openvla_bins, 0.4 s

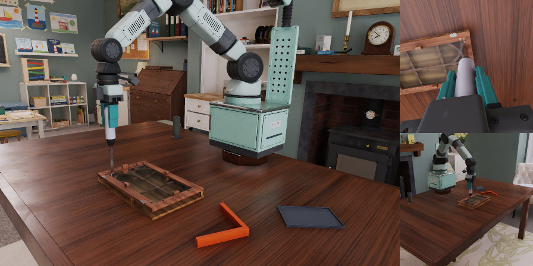R -289 -33 895, -3 97 24, -71 -19 68, 31. Camera 395, 3 -97 -25

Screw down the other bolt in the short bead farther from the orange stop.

141 121 152 92 122 144 0
